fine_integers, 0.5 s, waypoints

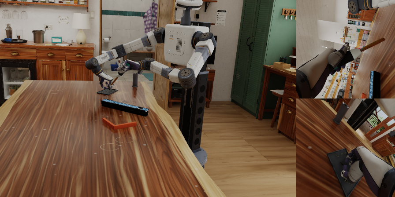R 499 -294 15, -3 3 -100, -89 45 4, 2, tips 18 34 107, 18 60 108, 7 43 74, -10 40 66, -21 39 59. L 574 -40 183, 82 25 -52, -54 64 -55, 0, tips 64 -96 78, 21 -41 88, 6 -35 80, -11 -32 71, -27 -33 67. Base. Camera 1687 1488 574, -64 -72 -28, -76 65 5
49931,-29362,1511,16426,-26625,-648,213,1764,3427,10666,1816,5962,10819,657,4318,7419,-974,4019,6594,-2097,3909,5928,57376,-3964,18349,-10100,18737,-2388,0,6436,-9641,7842,2106,-4060,8839,561,-3535,7956,-1080,-3234,7111,-2704,-3317,6687,0,0,0

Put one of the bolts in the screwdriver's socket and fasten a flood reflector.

49577,-29720,705,16877,-26314,-578,180,1753,3452,10657,1812,5958,10820,653,4326,7438,-981,4059,6518,-2103,3911,5861,57336,-3969,18419,-10132,18769,-2404,0,6452,-9521,8002,2109,-3937,8396,553,-3791,7399,-1112,-3375,6650,-2713,-3392,6477,-2,5,0
